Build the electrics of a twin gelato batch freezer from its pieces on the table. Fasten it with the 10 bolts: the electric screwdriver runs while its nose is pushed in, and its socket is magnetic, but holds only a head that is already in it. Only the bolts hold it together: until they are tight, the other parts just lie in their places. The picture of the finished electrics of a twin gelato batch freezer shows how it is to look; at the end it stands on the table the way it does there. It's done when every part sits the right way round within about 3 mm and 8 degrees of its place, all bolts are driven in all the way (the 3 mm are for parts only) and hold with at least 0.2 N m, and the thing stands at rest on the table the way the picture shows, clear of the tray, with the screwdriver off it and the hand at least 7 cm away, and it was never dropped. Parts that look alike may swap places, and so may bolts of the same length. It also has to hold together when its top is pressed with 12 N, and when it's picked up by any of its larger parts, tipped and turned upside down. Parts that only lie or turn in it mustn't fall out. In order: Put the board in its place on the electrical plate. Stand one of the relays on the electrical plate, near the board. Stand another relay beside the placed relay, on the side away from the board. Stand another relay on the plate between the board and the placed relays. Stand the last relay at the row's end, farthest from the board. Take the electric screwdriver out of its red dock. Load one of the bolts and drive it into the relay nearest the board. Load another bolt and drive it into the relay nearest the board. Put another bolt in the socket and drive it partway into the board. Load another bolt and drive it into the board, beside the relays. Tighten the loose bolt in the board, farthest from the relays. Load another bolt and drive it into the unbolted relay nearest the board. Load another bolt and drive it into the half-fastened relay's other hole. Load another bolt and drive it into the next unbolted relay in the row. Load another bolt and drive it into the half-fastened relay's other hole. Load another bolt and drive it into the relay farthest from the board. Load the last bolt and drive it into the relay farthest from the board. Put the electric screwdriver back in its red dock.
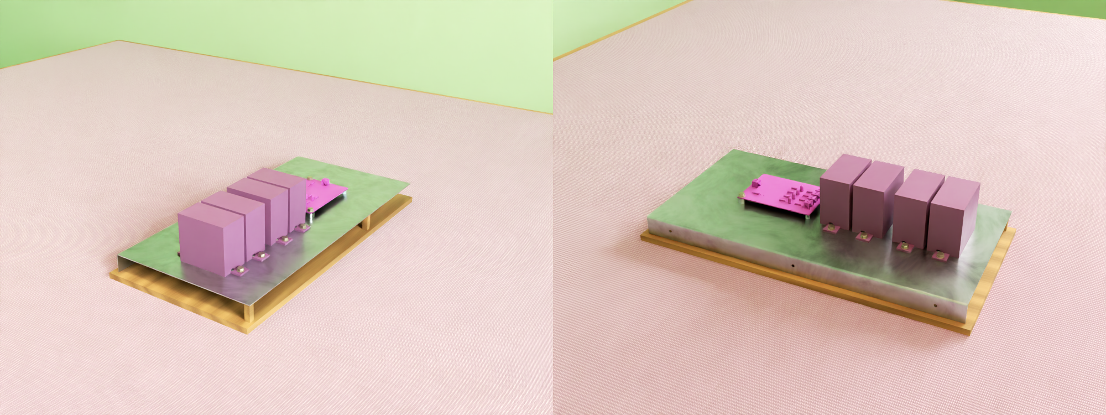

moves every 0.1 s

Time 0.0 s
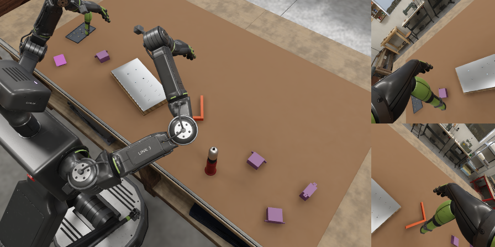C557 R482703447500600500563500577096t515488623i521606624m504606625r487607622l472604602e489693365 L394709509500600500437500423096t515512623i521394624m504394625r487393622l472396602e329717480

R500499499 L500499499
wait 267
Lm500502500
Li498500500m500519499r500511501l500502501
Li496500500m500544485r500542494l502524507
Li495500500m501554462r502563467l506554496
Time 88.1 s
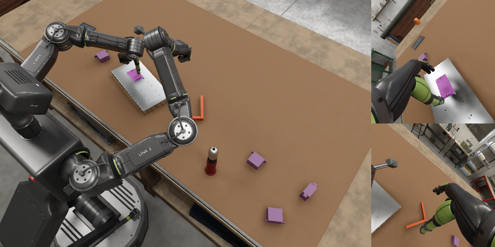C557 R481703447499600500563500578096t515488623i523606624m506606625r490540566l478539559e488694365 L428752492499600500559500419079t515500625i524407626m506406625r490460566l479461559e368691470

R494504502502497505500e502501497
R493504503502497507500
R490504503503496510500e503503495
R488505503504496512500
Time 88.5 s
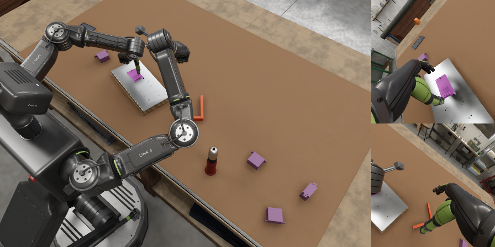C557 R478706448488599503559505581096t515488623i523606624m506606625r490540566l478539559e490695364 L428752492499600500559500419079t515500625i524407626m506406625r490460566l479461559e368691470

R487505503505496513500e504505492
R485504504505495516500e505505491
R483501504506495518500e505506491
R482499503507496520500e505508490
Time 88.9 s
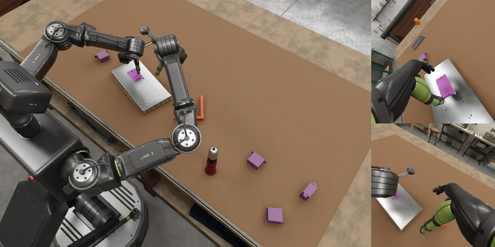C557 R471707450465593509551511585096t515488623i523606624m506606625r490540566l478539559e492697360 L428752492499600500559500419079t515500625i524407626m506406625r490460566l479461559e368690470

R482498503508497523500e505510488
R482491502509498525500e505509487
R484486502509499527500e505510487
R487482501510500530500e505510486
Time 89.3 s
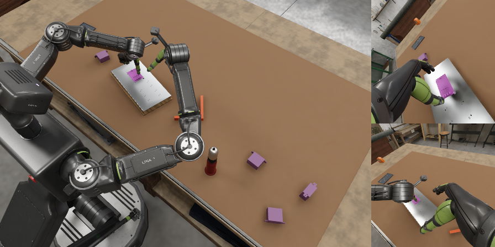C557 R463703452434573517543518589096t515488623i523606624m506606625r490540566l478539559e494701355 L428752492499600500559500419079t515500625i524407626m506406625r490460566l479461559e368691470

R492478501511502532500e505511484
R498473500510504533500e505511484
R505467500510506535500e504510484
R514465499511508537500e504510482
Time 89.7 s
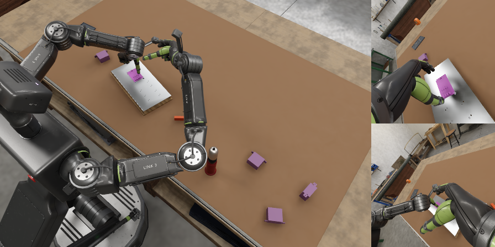C557 R461690453409530530537524590096t515488623i523606624m506606625r490540566l478539559e496705347 L429752492499600500559500419079t515500625i524407626m506406625r490460566l479461559e368690470

R526466498510510539500e503513481
R537462496510512540500e503509480 Le501500500
R548470495508515541500e502511479
R560476493507517543500e501512479
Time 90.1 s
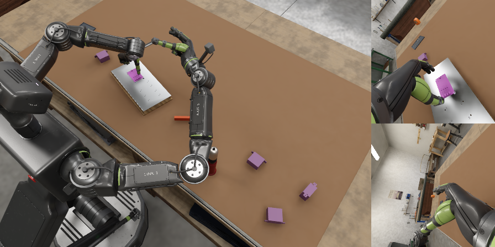C557 R474675452413478544536532588096t515488623i523606624m506606625r490540566l478539559e497710339 L429753492499600500559500419079t515500625i524407626m506406625r490460566l479461559e369691470

R570480489506518544500e501509479 Le501500499
R577492485505520544500e500509478
R581501480504521543500
R580503475505520542500e499505481 L499496500
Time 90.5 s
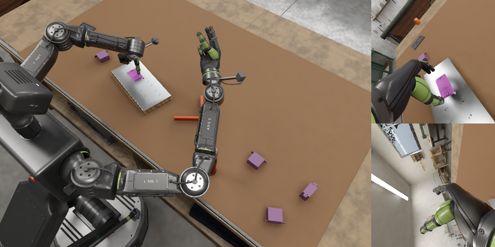C557 R513667446468427560533551580096t515488623i523606624m506606625r490540566l478539559e497713329 L429752492499600500559500419079t515500625i524407626m506406625r490460566l479461559e368690470

R574508472505519542500
R566509471505517540500
R556508471506514538500e499503491
R547509472505512537500e499503493
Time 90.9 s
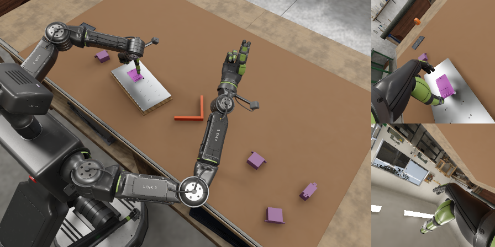C557 R545672434530422555519561577096t515488623i523606624m506606625r490540566l478539559e497715323 L429752492499600500559500419079t515500625i524407626m506406625r490460566l479461559e368691470

R538513474504509536500
R528518477503506535500e499502494
R520521479502504535500e499504495
R512525483501501534500
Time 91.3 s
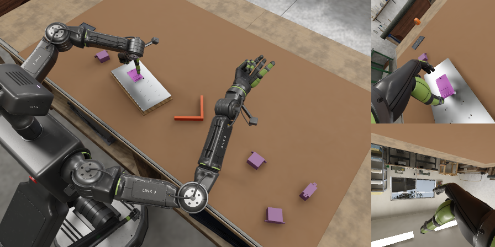C557 R561681423571447547493562579096t515488623i523606624m506606625r490540566l478539559e496716320 L428752492499600500559500419079t515500625i524407626m506406625r490460566l479461559e368691470

R504524485501499533500e499501495
R497523487500497532500
R492523487498496531500e499501496
R493520482497496530500
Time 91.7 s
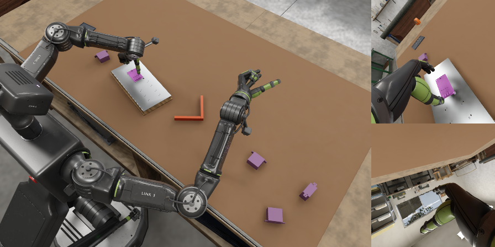C557 R562694417585486550463552577096t515488623i523606624m506606625r490540566l478539559e496716317 L428752492499600500559500419079t515500625i524407626m506406625r490460566l479461559e368691470

R497519475496497530500
R503514467495499529500
R507511462494501526500
R507508460494502524500
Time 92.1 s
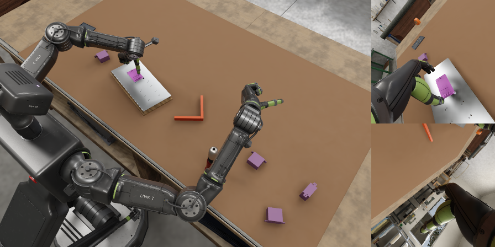C557 R562702406583522552444538573096t515488623i523606624m506606625r490540566l478539559e495713314 L428752492499600500559500419079t515500625i524407626m506406625r490460566l479461559e368691470

R504507461495502522500
R500504463497501520500
R497501465498500518500e499490495
R495500468498499517500
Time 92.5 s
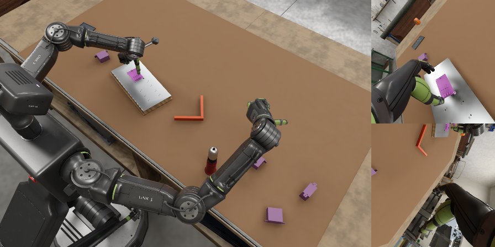C557 R563706388570552549434521572096t515488623i523606624m506606625r490540566l478539559e495710312 L428752492499600500559500419079t515500625i524407626m506406625r490460566l479461559e368691470

R493499472499499515500
R492499475500498513500
R491497478500498511500
R491497481500498509500
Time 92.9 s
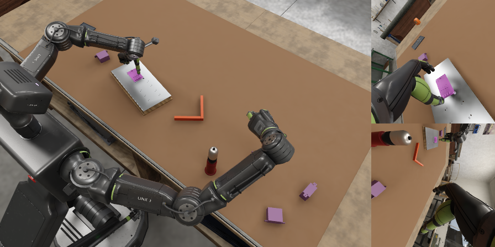C557 R560707377556565550429508570096t515488623i523606624m506606625r490540566l478539559e494708311 L428752492499600500559500419079t515500625i524407626m506406625r490460566l479461559e368690470

R492496484500498508500
R494497488500498506500
R495497492501499504500
R496498495501500503500
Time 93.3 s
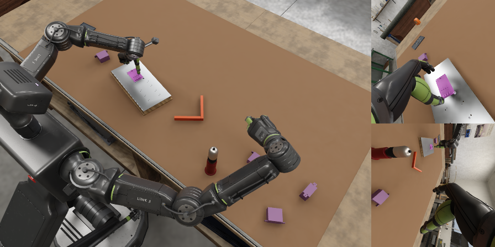C557 R558706372549570552427501568096t515488623i523606624m506606625r490540566l478539559e494707310 L428752492499600500559500419079t515500625i524407626m506406625r490460566l479461559e368690470

R497498497
Re500496499
hold
hold
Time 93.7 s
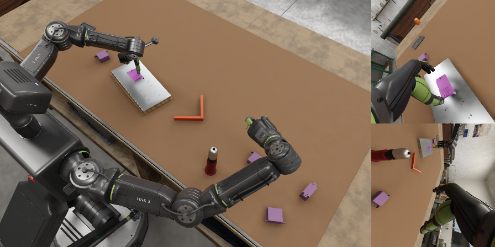C557 R557706370548571552427499568096t515488623i523606624m506606625r490540566l478539559e494706309 L428752492499600500559500419079t515500625i524407626m506406625r490460566l479461559e368690470

hold
hold
R498503500
R498509499t500501500i500499500m500499500
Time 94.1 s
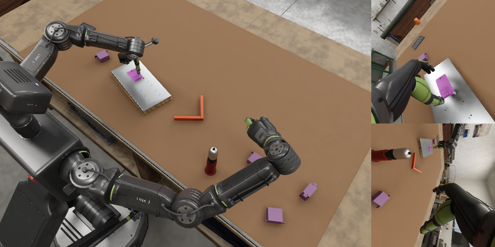C557 R557707371548570552427499568096t515488623i523606624m506606625r490540566l478539559e494706309 L428752492499600500559500419079t515500625i524407626m506406625r490460566l479461559e368690470

R499519499t500512501i500486501m500488500
R499528500
R499536500t500506501i500494500m500489500
R498541500t500504500i500498500
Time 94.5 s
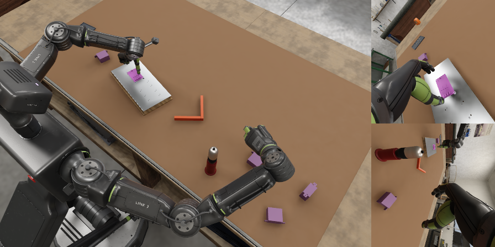C557 R557719371548570552427499568079t515499624i523593625m506594625r490540566l478539559e492711304 L428752492499600500559500419079t515500625i524407626m506406625r490460566l479461559e368690470

R497545500t500505500i500497500m500499500
R498547500500499500500t500514501i500492501m500495500r500501498l501501498
R499548500t501523499i500488500m500489499r500500497
R500550500t500497500i500503500m500501500r500500501l500500501
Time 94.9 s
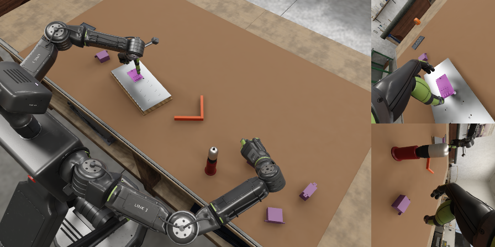C557 R557742371547571553426499568052t516517625i523583626m506585625r490540564l479540558e489715298 L428752492499600500559500419079t515500625i524407626m506406625r490460566l479461559e368690470

R501548501m500505500e499508499
R503542503
R503531504
R501521504
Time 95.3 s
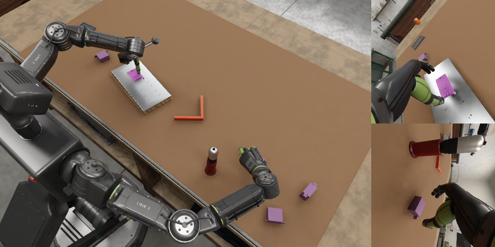C557 R559758372547570553426499568074t515503625i523592626m506591625r490540566l478539560e490719299 L429752492499600500559500419079t515500625i524407626m506406625r490460566l479461559e368691470

R500511502
hold
hold
hold
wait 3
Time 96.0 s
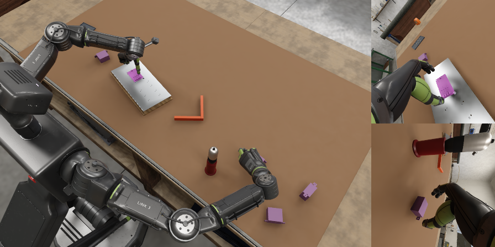C557 R559761372547571553426499568075t515502625i523592626m506592625r490540566l478539560e490721300 L428752492499600500559500419079t515500625i524407626m506406625r490460566l479461559e368691470

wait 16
R499499501
R500503502
R501508504
R502514505
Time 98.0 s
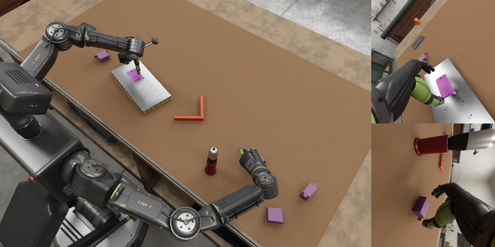C557 R559763373547571553426499568075t515502625i523592626m506592625r490540566l478539560e490722302 L428752492499600500559500419079t515500625i524407626m506406625r490460566l479461559e368691470

R503517505
R502517504500501499500
R501514502
R499509501
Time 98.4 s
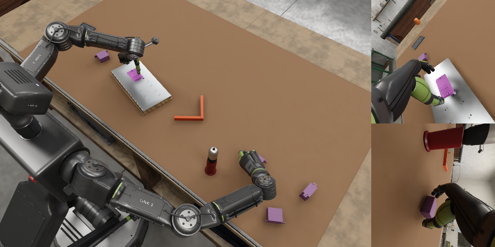C557 R561771375548570552427500568075t515502625i523592626m506592625r490540566l478539560e491725305 L429752492499600500559500419079t515500625i524407626m506406625r490460566l479461559e368691470

R498504500
hold
hold
Ri500499500m500498500
Rt500503500i500496500m500495500
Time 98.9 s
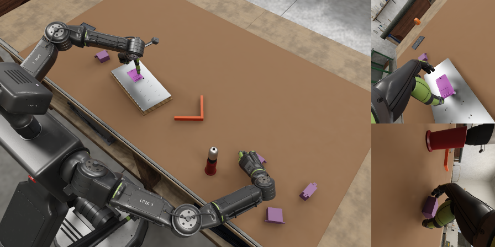C557 R561772375548570552427500568074t515502625i523592626m506591625r490540566l478539560e491726305 L428752492499600500559500419079t515500625i524407626m506406625r490460566l479461559e368691470

Rm500495500
Rt500503500i500496500m500495500
Rt500503500i500496500m500495500
Rt500503500i500496500m500495500
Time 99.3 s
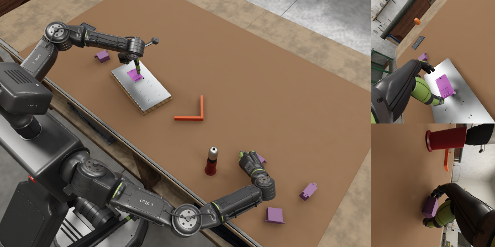C557 R561772375548570552427500568063t515506625i523586626m506584625r490540566l478539560e491726305 L428752492499600500559500419079t515500625i524407626m506406625r490460566l479461559e368691470

Rt500503500i501496500m500495500
Rt500503500i501496500m500495500
Rt500503500i500496500m500495500
Rt500503500i500495500m500495500
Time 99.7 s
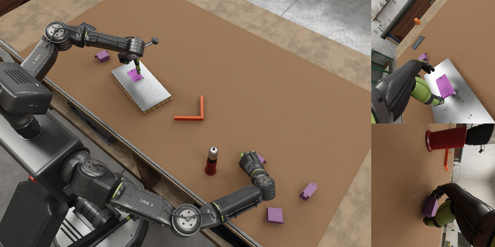C557 R561772375548570552427500568056t515509625i524581626m506579625r490540566l478539560e491726305 L428752492499600500559500419079t515500625i524407626m506406625r490460566l479461559e368691470

Rt500504500i500495500m500501500
Rt500504500i500495500
Rt500504500i500494500
Rt500500499i500499500m500499500
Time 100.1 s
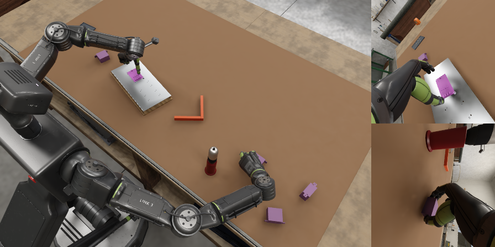C557 R561772375548570552427500568050t515512625i524576626m506579625r490540566l478539560e491726305 L428752492499600500559500419079t515500625i524407626m506406625r490460566l479461559e368691470

Rt500505499i499497499m500496499r500500499l501500499
Rt500510499i499495499m500494499r500500497l501500497
Rt501513499i499493499m500494499
Rr500500497l501500497
Rt501514499i500491499m500494499r500500497l501500497
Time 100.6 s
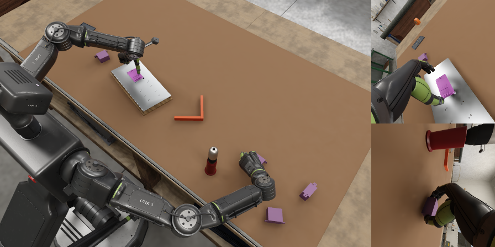C557 R561772375548570552427500568047t515513624i524575625m506576625r490540563l479539557e491726305 L429752492499600500559500419079t515500625i524407626m506406625r490460566l479461559e368691470

Rr500500497
Rr500500497l500500498
Rr500500497l500500498
hold
Rr499501498l500501498
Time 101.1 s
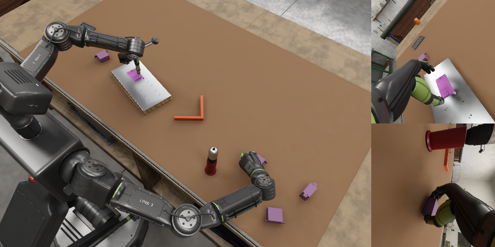C557 R561772375548570552427500568047t515513625i524575626m506576625r490540558l479539552e491726305 L428752492499600500559500419079t515500625i524407626m506406625r490460566l479461559e368691470

hold
Rr500501498l500501499
Rr500501499l500501499
hold
Rr500502499l500501500
Rl500501500
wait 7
R499497500 L496498500500502500500
R498495500 L493495500500504500500
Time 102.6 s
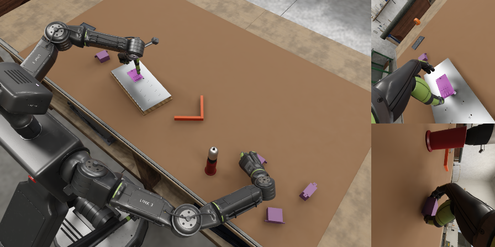C557 R561772375548570552427500568047t515513625i524575626m506576625r490543556l478542551e491726305 L428752492499600500558501418079t515500625i524407626m506406625r490460566l479461559e368690470

R498490500 L487491501500508500500
R497484500500500500500 L482487501500512499500
R495477502500500501500 L477485501500516499500
R493471505501501503500 L475484501500518500500
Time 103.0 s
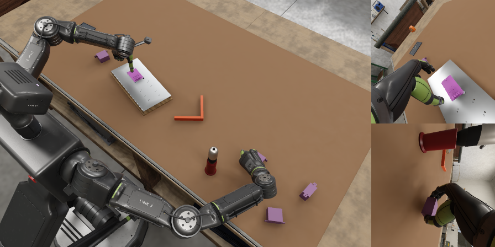C557 R560767375548571552427499568047t515513625i524575626m506576625r490543556l478542551e491724303 L421747492500600500543500410079t515500625i524407626m506406625r490460566l479461559e357686474

R490464508502503505500 L474484501500519500500e461487507
R486460510502504506500 L473484501500519500500
R482456514503504508500 L473484501500519500500
R479455517504505510500 L474484501499519500500
